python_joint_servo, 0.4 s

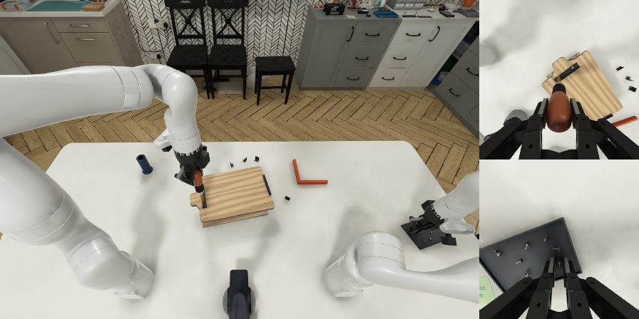R joints -108 70 -79 118 77 71 170, 226 -670 789, 0 0 -100, 8 100 0, 12. L joints 44 4 6 111 0 65 -102, 308 133 1026, 0 0 -100, 90 -43 0, 34. Camera -84 -1 1581, 63 -1 -77, -1 -100 0
right.servo_j([-1.885, 1.229, -1.370, 2.058, 1.350, 1.242, 2.962])
right.gripper.move(0.012)
left.servo_j([0.772, 0.069, 0.113, 1.932, -0.008, 1.140, -1.779])
left.gripper.move(0.034)

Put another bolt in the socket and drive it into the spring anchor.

left.servo_j([0.769, 0.080, 0.113, 1.947, -0.010, 1.115, -1.774])
left.gripper.move(0.000)
